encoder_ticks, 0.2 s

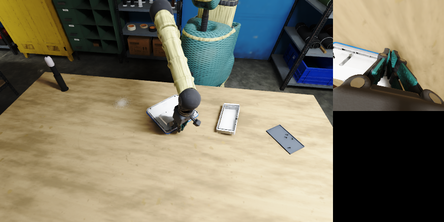R joints 137 -14 42 74 -26 -78 -18, 716 215 43, -8 -21 -97, 94 -35 -1, 6. Torso joints 302. Base. Camera 1209 475 750, -57 -38 -73, -55 83 -1
3602,1890,2531,2894,1753,1159,1838,6,302,0,0,2048

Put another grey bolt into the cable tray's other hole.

3607,1906,2534,2917,1752,1191,1839,0,302,0,0,2048
